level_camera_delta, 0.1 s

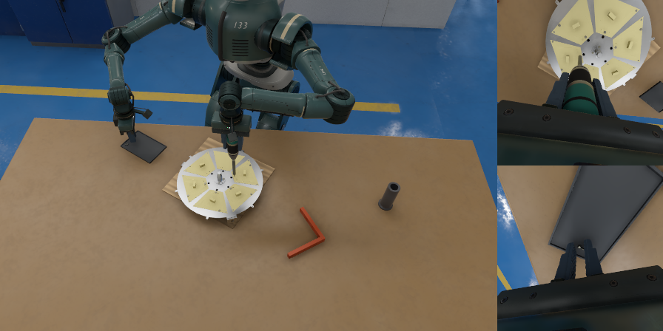R -436 1150 1012, -1 100 0, 12 0 -99, 14. L -49 966 815, 0 100 0, -99 0 16, 36. Base. Camera 1173, 0 80 61, 100 0 0

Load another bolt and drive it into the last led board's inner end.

R503503500500497500500 L500499500500500500487 B500500500
